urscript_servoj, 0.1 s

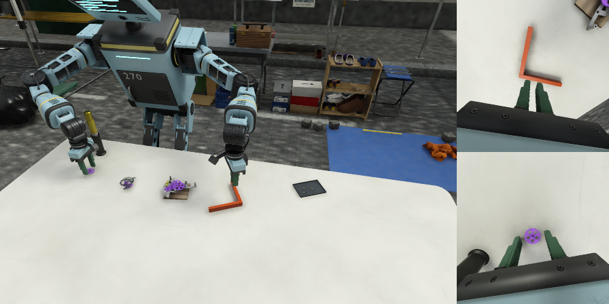R joints 101 24 -103 87 -101 71 153, 511 -110 23, 0 1 -100, 100 5 0, 47. L joints 91 60 -70 61 80 -85 119, 541 555 102, 0 0 -100, -88 -48 1, 12. Torso joints 433. Base. Camera 1324 721 818, -79 -19 -59, -23 97 -1
servoj([1.7640, 0.4261, -1.7917, 1.5114, -1.7626, 1.2465, 2.6617]) # right
rq_move(147) # right
servoj([1.5821, 1.0462, -1.2140, 1.0707, 1.3981, -1.4825, 2.0721]) # left
rq_move(226) # left
set_torso([0.433])
set_base([0.000, 0.000, 0.0000])

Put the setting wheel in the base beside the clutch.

servoj([1.7523, 0.4233, -1.7954, 1.5032, -1.7712, 1.2379, 2.6603]) # right
